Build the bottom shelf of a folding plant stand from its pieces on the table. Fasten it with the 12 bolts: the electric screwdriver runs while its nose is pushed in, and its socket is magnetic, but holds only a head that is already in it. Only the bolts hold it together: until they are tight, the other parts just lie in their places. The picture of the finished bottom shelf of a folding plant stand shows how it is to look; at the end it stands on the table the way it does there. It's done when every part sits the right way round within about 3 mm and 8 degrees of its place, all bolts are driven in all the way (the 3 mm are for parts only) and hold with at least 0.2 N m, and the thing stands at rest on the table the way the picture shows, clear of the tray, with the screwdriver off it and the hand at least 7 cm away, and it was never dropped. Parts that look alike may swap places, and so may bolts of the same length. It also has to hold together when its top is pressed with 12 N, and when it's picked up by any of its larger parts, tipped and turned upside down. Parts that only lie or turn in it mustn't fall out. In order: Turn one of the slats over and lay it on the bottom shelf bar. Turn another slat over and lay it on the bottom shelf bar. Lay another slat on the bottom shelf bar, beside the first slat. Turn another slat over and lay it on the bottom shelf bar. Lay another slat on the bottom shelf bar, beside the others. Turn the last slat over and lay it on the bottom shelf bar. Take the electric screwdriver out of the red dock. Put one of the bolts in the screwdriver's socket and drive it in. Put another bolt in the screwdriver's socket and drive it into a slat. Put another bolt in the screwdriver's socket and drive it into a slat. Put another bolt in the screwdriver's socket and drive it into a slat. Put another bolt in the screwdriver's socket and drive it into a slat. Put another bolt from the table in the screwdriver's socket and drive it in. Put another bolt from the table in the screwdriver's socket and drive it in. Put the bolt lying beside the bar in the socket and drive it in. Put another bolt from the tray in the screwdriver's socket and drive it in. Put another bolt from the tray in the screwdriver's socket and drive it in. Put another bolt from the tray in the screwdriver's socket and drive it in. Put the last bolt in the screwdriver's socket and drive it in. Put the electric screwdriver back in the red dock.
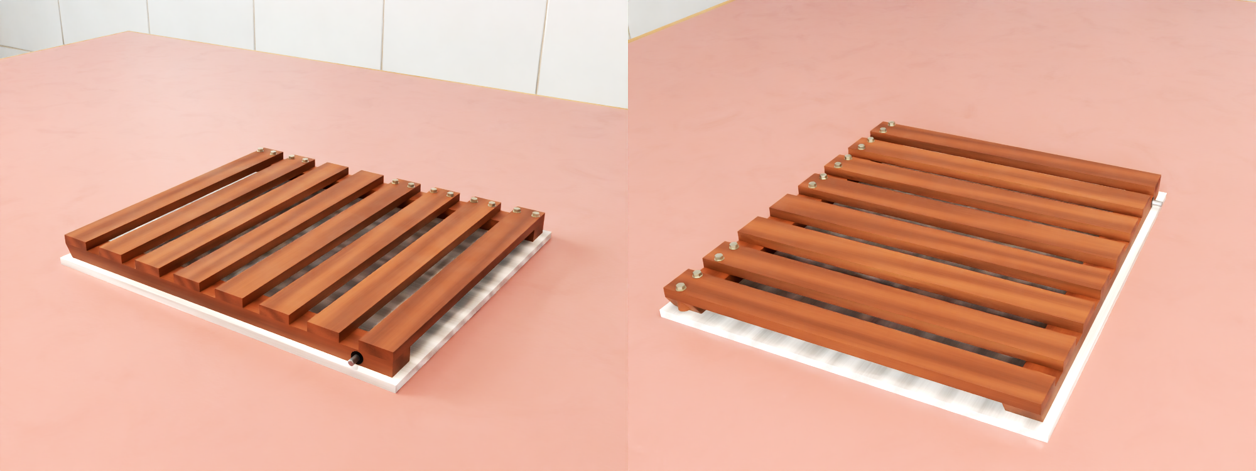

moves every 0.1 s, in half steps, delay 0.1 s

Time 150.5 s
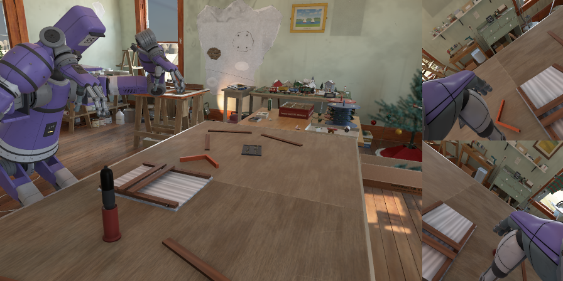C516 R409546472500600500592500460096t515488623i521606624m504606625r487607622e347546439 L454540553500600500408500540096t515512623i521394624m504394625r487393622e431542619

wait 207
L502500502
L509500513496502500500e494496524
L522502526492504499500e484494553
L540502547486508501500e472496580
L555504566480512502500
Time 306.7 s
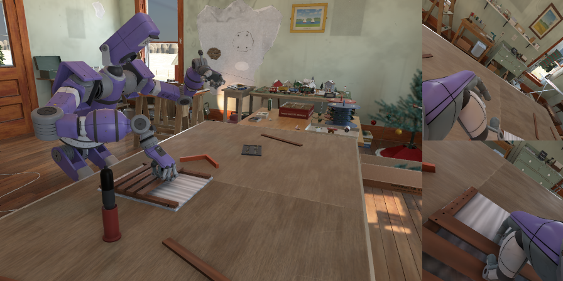C516 R458617500490599509590513459014t517526607i517566608m506545563r490543556e367561487 L499538599479534408403478514023t517479606i517427607m506456574r490460566e457567696

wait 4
Rt500501501
hold
hold
R500500500
hold
hold
Rt500499500
hold
Rt500499499
hold
hold
Rm500499505r500498504
Rt500501500m500498507r500499505
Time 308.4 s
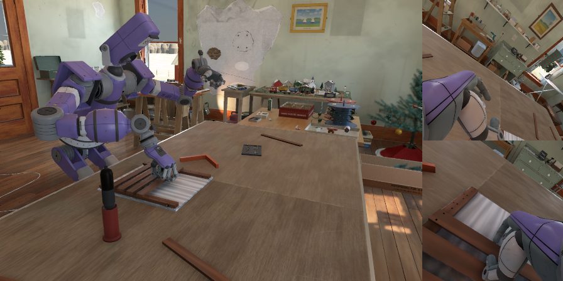C516 R458617500490599509590513459016t517526606i517568608m506545563r490543557e367561487 L499538599479534408403478514023t517479606i517427607m506456574r490460566e457567696

Rm500499509r500499505
Rm500500506r500499505
Rm500501504r500499504
Rr500499503
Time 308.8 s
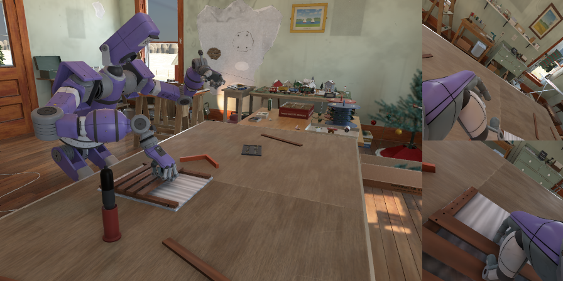C516 R458617500490599509590513459014t517526606i517568608m507543572r490541563e367561487 L499538599479534408403478514023t517479606i517427607m506456574r490460566e457567696

Rm500500502
Rr500500501
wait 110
R502498498
hold
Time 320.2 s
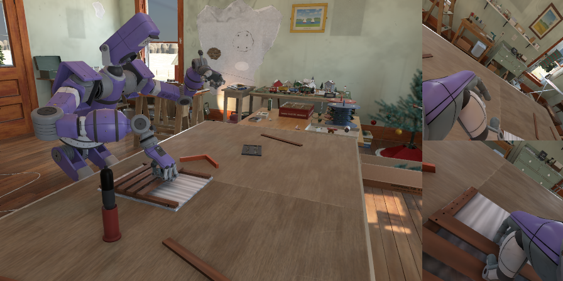C516 R458617500490599509590513459014t517527606i517568608m506543574r490540566e367561487 L499538599479534408403478514023t517479606i517427607m506456574r490460566e457567696

R500496500
R500494500
R500492500
R500490500
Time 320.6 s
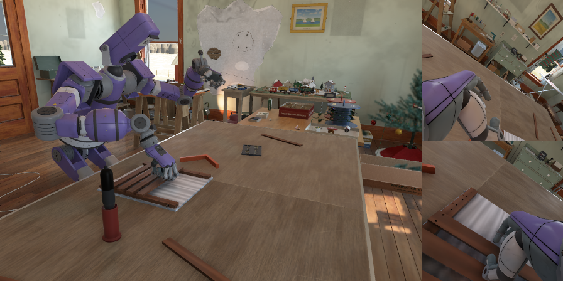C516 R458616500490599509590513459014t517527606i517568608m506543574r490540566e367561487 L499538599479534408403478514023t517479606i517427607m506456574r490460566e457567696

R500488500
R500484500
R500480502
R500470502
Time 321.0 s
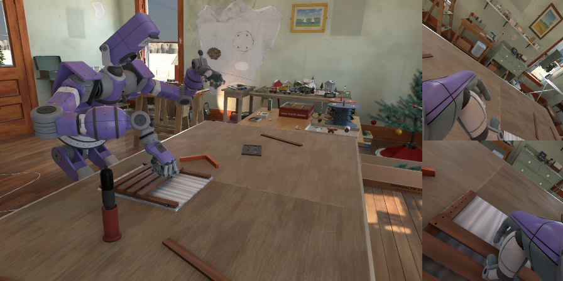C516 R458613500490599509590513459014t517527606i517568608m506543574r490540566e367560486 L499538599479534408403478514023t517479606i517427607m506456574r490460566e457567696

R500456500
R500450498
R498460500
R498472500
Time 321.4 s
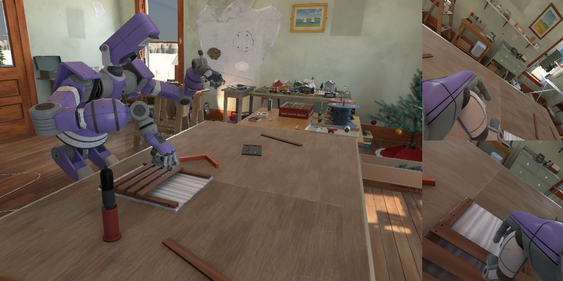C516 R458604500490599509590513459014t517527606i517568608m506543574r490540566e367558486 L499538599479534408403478514023t517479606i517427607m506456574r490460566e457567696

hold
R500498500
hold
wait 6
R502498504502500500500
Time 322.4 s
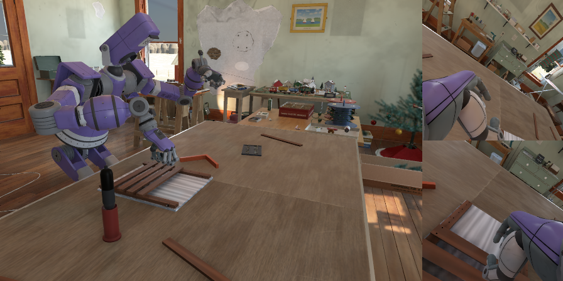C516 R458601500490599509590513459014t517527606i517568608m506543574r490540566e367557486 L499538599479534408403478514023t517479606i517427607m506456574r490460566e457567696

R505496510508502499500e502494498
R508494521514504497500
R510490531521508494500
R515484543529510492500e502492500
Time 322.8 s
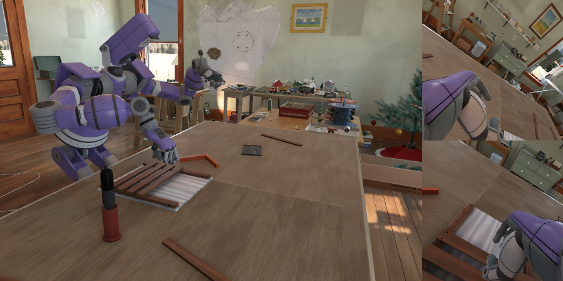C516 R459600504492598516590514458014t517527606i517568608m506543574r490540566e368556486 L499538599479534408403478514023t517479606i517427607m506456574r490460566e458567696

R516478549537512493500
R520470558545514491500e504490498
R521464566551518492500e502490498
R523450570559520493500e504488498
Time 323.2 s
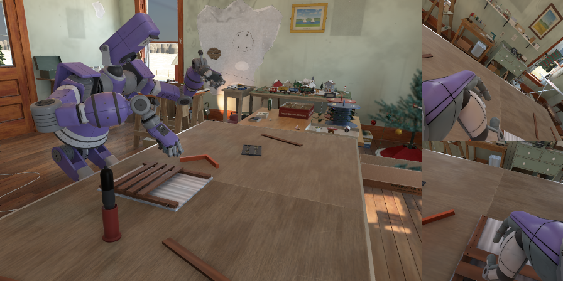C516 R462596514499592540587521455014t517527606i517568608m506543574r490540566e369555485 L499538599479534408403478514023t517479606i517427607m506456574r490460566e457567696

R524438574567522495500e504488498
R524426574572526498500e506488498
R526412574580530502500e506486500
R525402566588530507500e506486500
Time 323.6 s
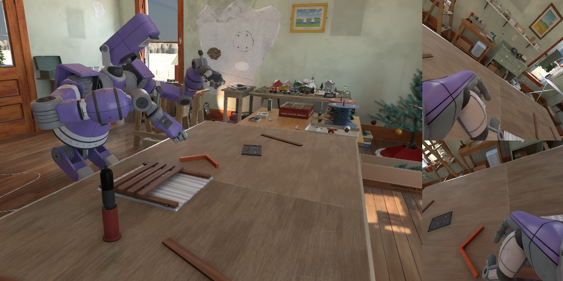C516 R469579534514557581579543456014t517527606i517568608m506543574r490540566e370552485 L499538599479534408403478514023t517479606i517427607m506456574r490460566e458567696

R526392554591530511500e506486498
R527384542597532518500e506486498
R528376528600532524500e506484500
R529374512606530528500e506482500
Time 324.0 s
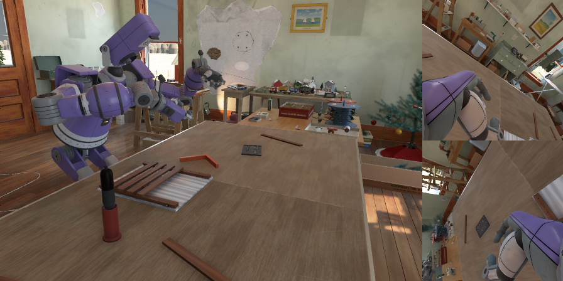C516 R474557545530506595567570475014t517527606i517568608m506543575r490540566e371549485 L499538599479534408403478514023t517479606i517427607m506456574r490460566e458568696

R531384494608528532500
R534388477613528541500e506484500
R533400464615524543500e504476500
R532418454615522545500
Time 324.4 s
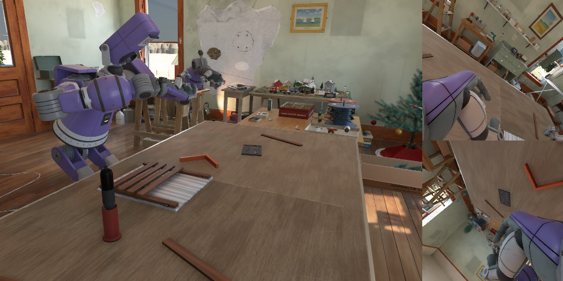C516 R483525542559444559543583535014t517527606i517568608m506543575r490540566e373545485 L499538599479534408403478514023t517479606i517427607m506456574r490460566e457567696

R532434444619520549500
R531452442616516551500
R529472442616514553500
R524488448614514553500
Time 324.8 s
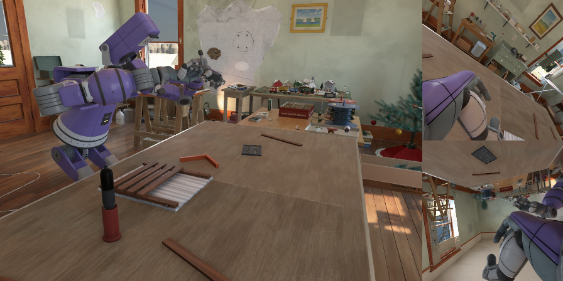C516 R491513528585448497527540588014t517527606i517568608m506543575r490540566e374541485 L499538599479534408403478514023t517479606i517427607m506456574r490460566e457567696

R520504453612514553500
R513518463610514553500e502484502
R506528472606512550500
R501538484600512550500e502486502
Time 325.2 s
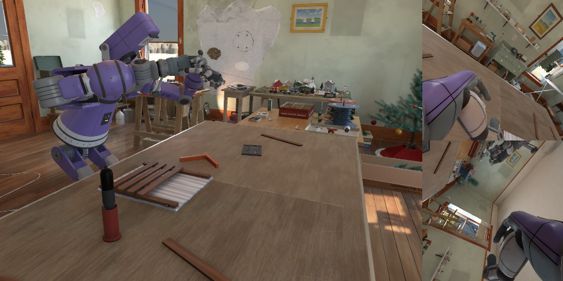C516 R495517517594503465534473590014t517527606i517568608m506543575r490540566e374535485 L499538599479534408403478514023t517479606i517427607m506456574r490460566e457567696

R497544492592514549500e500478502 Le504504498
R492552499581516548500e500476502
R490566501568518551500 Le510510497
R484560503555518546500e502474504
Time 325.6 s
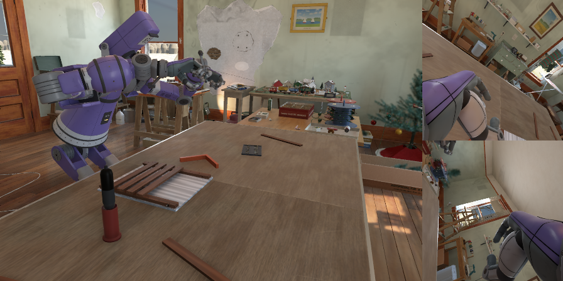C516 R494529516579557475560441554014t517527606i517568608m506543575r490540566e374532486 L499537599479534408403479514023t517479606i517427607m506456574r490460566e457567696

R480568504548516548500 Le506506498
R475552506543516543500e498472506
R473554508537516541500
R473536510531514535500e498476504
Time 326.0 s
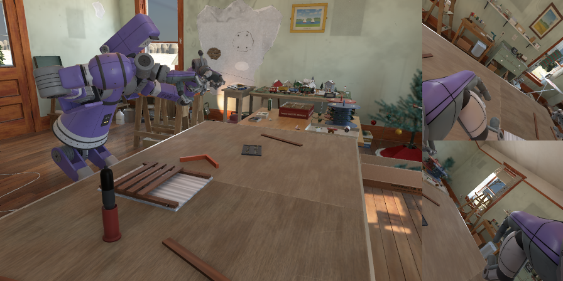C516 R488544517552585492584452525014t517527606i517568608m506543575r490540566e375528487 L499538599479535408403478514023t517479606i517427607m506456574r490460566e458568696

R473534510528512532500
R475528508524512528500e500484504
R479526508518510523500
R483514507513506517500
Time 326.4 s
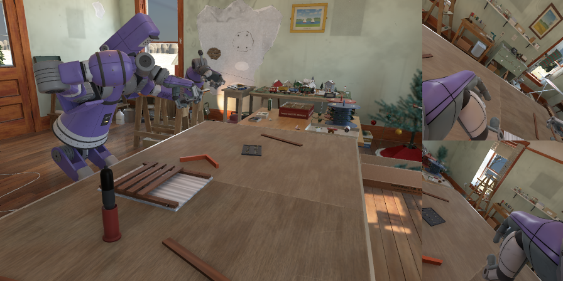C516 R481552520531595506594468508014t517527606i517568608m506543575r490540566e374524487 L499538599479534408403478514023t517479606i517427607m506456574r490460566e458567696

R488508505509504513500e500492502
R494506502506502506500
hold
hold
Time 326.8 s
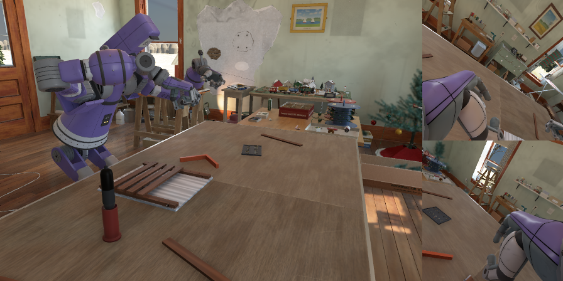C516 R479553521524596511597475505014t517527606i517568608m506543575r490540566e374523488 L499538599479534408403478514023t517479606i517427607m506456574r490460566e458568696

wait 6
B503503505
B509508513
B515514524
B521521534
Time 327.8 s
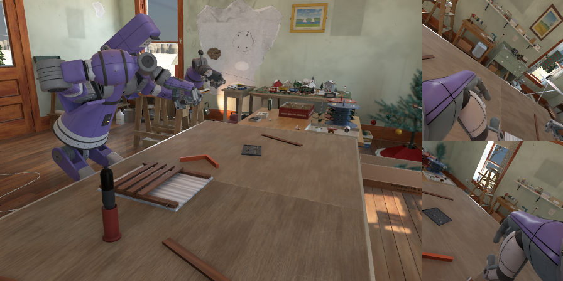C516 R482553523525596512597475506014t517527606i517568608m506543575r490540566e378523489 L500537602481535408403479512023t517479606i517427607m506456574r490460566e459568698

R502500502 B527526543
B531531550
B534534555
B537536559
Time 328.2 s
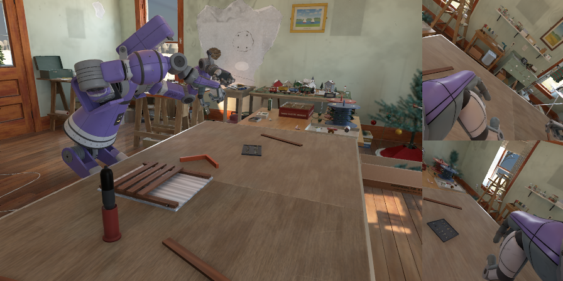C516 R507553545523596515595475518014t517527606i517568608m506543575r490540566e407523498 L516538625492535406402478500023t517479606i517427607m506456574r490460566e462568715

B537537561
B537538562
B536537559
B534535556
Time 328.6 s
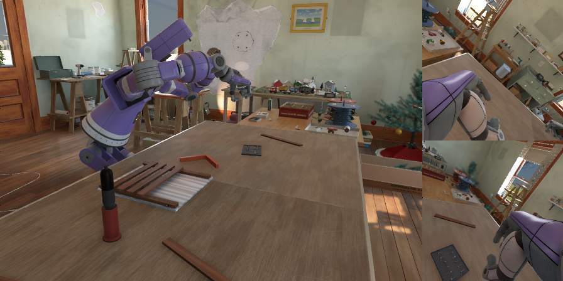C516 R535553577520596518591475533014t517527606i517568608m506543575r490540566e449523517 L531538657507535406404478485023t517479606i517427607m506456574r490460566e463568741

B531531552
B527526544
B522521534
B516515525
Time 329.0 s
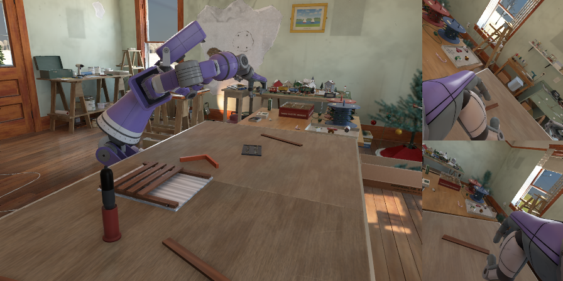C516 R559553618516596521584475549014t517527606i517568608m506543575r490540566e480523540 L541538696523534409408478468023t517479606i517427607m506456574r490460566e460568763

B509509515
hold
hold
hold
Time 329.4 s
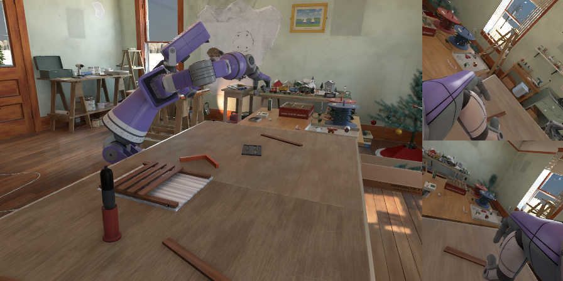C516 R564553630515596522581475553014t517527606i517568608m506543575r490540566e490523549 L542538708528534410410478463023t517479606i517427607m506456574r490460566e458568770

hold
hold
hold
hold
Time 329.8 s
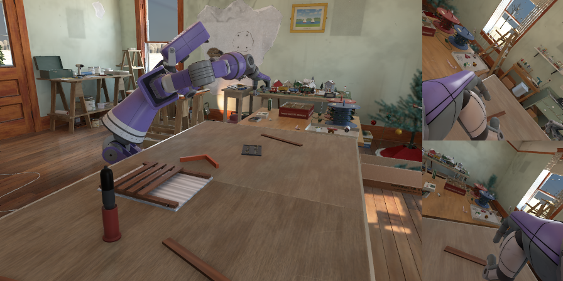C516 R564553629516596522581475553014t517527606i517568608m506543575r490540566e490523548 L542538707528534410409478463023t517479606i517427607m506456574r490460566e458568770

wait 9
Rt500498500i500501500
R508504505t500494500i499505499
R519508512496498502500
R538516523492496505500
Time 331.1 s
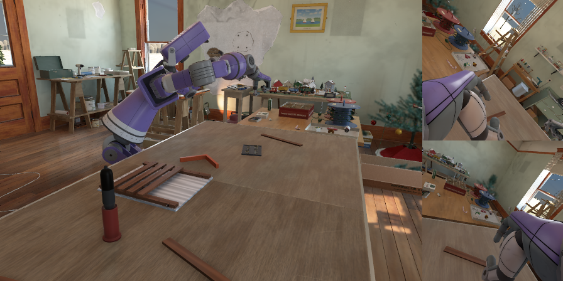C516 R565554630515596522581475553019t517523606i517571608m506543575r490540566e490523549 L542538707528534410409478463023t517479606i517427607m506456574r490460566e458568770

R558524535489494507500i500501500
R573532544487492507500
R581536546485492507500e565500589
R583538548485492507500
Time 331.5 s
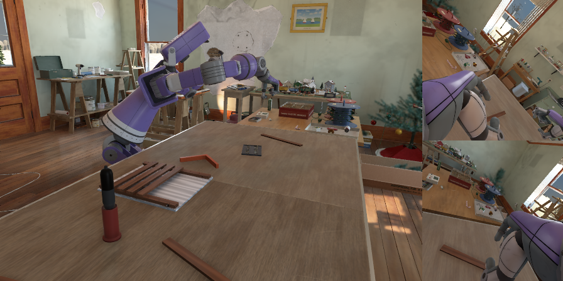C516 R578560638509599514579485559022t517521606i517573607m506543575r490540566e501522560 L542538707528535410410478463023t517479606i517427607m506456574r490460566e458568770

R584538551485492507500
R577544546485492507500
R563548537488494505500
R542550523492496503500
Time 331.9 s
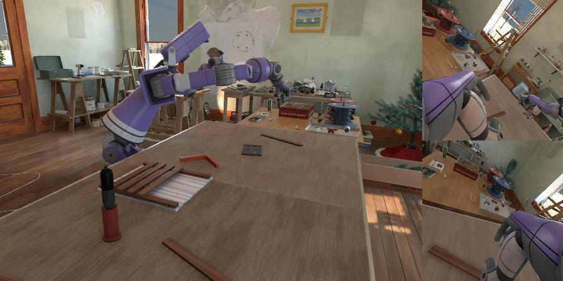C516 R593567646502600505577495564022t517521606i517573607m506543575r490540566e514526584 L542538707528535410410478463023t517479606i517427607m506456574r490460566e458567770

R527552516494496502500
R517554507
R510556505
R504556502e502520500
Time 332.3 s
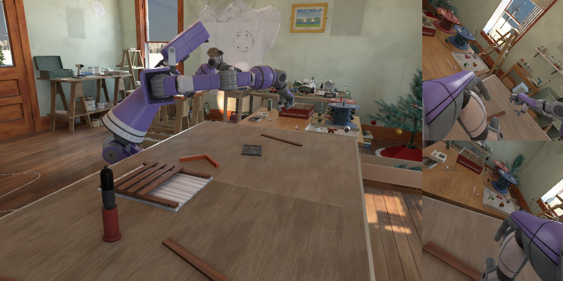C516 R599579650500600500575500567022t517521606i517573607m506543575r490540566e518534597 L542538707528535410410478463023t517479606i517427607m506456574r490460566e458567770

R502556502
R500558500
R500560500
R502558500
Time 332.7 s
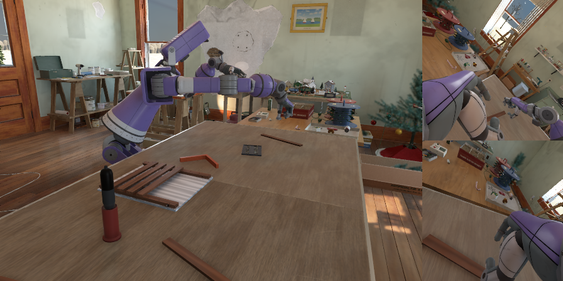C516 R600593650500600500575500566022t517521606i517573607m506543575r490540566e518539597 L542538707528534410410478463023t517479606i517427607m506456574r490460566e457567770

R502558502
R500556500
R500554498
R500550498
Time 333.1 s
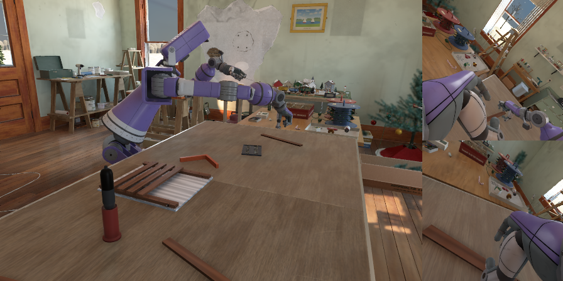C516 R600605650500600500575500566022t517521606i517573607m506543575r490540566e518546598 L542538707528534410410478463023t517479606i517427607m506456574r490460566e458567770

R500538500
R500522500
R500510500
hold
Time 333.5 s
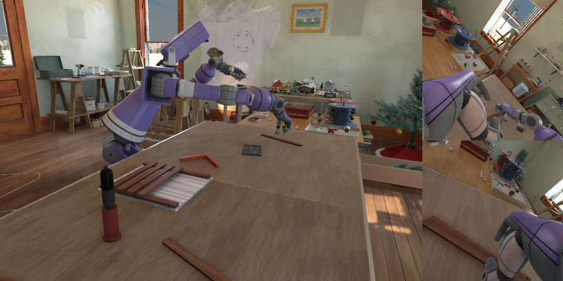C516 R600612650500600500575500566022t517521606i517573607m506543575r490540566e518551600 L542538707528534410410478463023t517479606i517427607m506456574r490460566e458567770

hold
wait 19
R500504500
R500514502
R498526504
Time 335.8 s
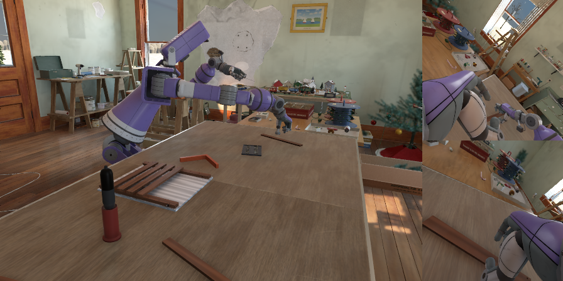C516 R600612650500600500575500566022t517521606i517573607m506543575r490540566e518551600 L542538707528534410409478463023t517479606i517427607m506456574r490460566e458567770

R498532504e501512510
R500534500
R502526500
R500520500
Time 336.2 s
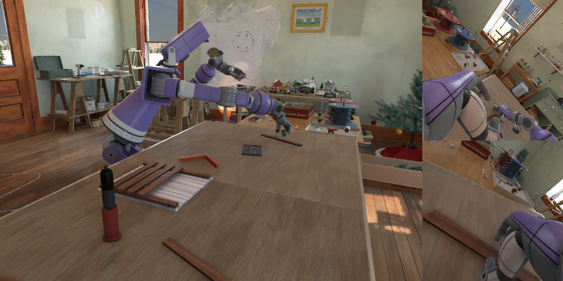C516 R600617651500600500575500566022t517521606i517573607m506543575r490540566e518554602 L542538707528534410410478463023t517479606i517427607m506456574r490460566e458567770

R500514500
R500512500
hold
hold
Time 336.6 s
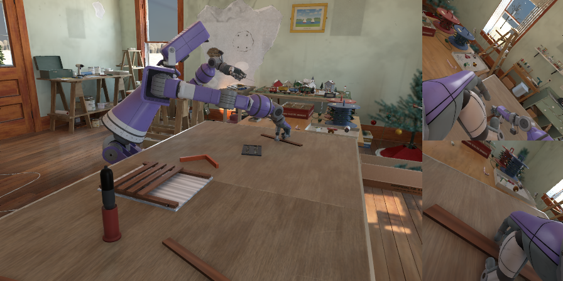C516 R600622651500600500575500566022t517521606i517573607m506543575r490540566e518556604 L542538707528534410410478463023t517479606i517427607m506456574r490460566e458567770

Rt500502500i500498501
Rt500505500i500496501
hold
Rt500504500i500495500
Ri500495500
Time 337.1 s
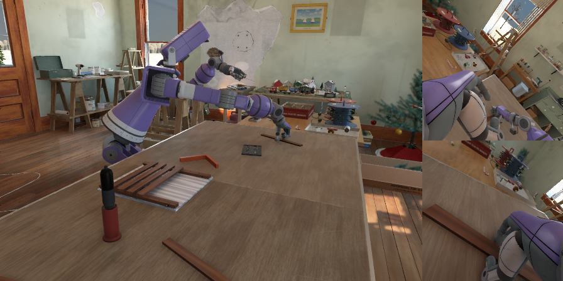C516 R600622651500600500575499566017t517524606i517570608m506543575r490540566e518556604 L542538707528534410409478463023t517479606i517427607m506456574r490460566e458567770

Ri500495500
Rt501502500i501495500
R500502500t500498500i501495500
Rt500499500i500499500
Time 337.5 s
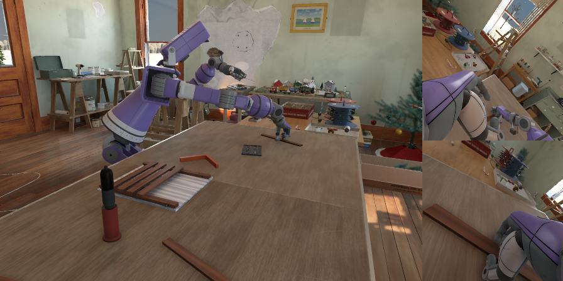C516 R600622651500600500575499566013t517526607i518564608m507543575r490540566e518556604 L542538707528534410409478463023t517479606i517427607m506456574r490460566e458567770

Rt500502499i500498499m500500499r500500499
Rt500506498i500497498m500500497r500500497
Rt501507498i501496498
Rt500505498i501495498m500500497r500500497
Rt500506498i501493498m500500497r500500497
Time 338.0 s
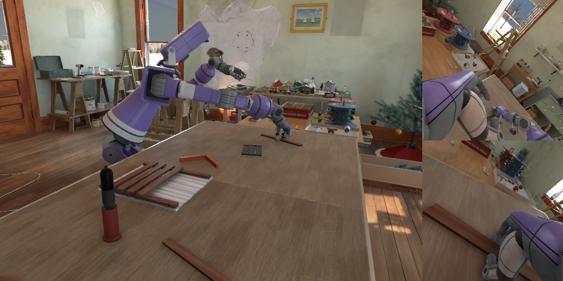C516 R600622651500600500575500566011t517527606i518564607m507544573r490540564e518556604 L542538707528534410409478463023t517479606i517427607m506456574r490460566e458567770

Rm500500497
Rm500500497r500500497
Rm500500497r500501497
Rm500500497
